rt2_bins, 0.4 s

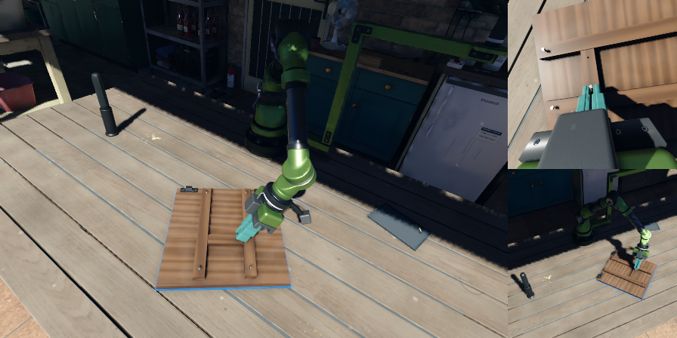R 427 199 45, 32 -36 -87, -78 -63 -3, 6. Camera 792 431 593, -67 -40 -62, -57 82 8

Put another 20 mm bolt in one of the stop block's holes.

0 128 128 134 128 128 128 195
